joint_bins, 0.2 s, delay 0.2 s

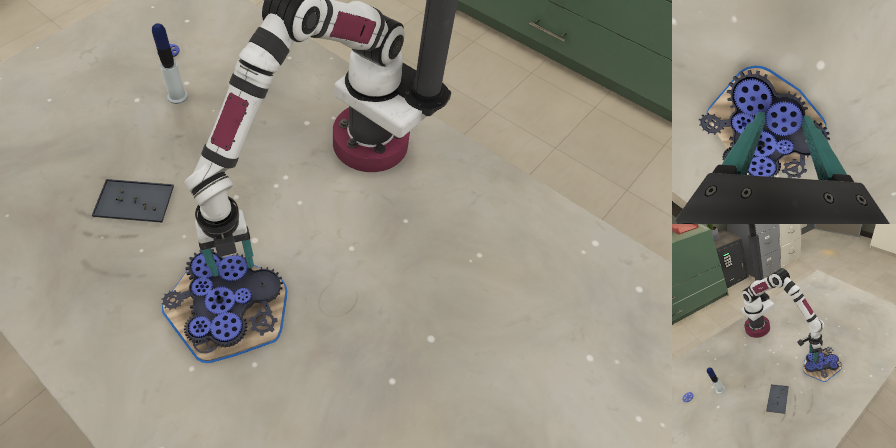R joints -6 45 92 -14 51 -67, 443 43 57, -1 0 -100, -86 52 0, 55. Camera 731 574 1024, -42 -39 -82, -68 73 0

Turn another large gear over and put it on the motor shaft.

128 129 128 128 127 128 164
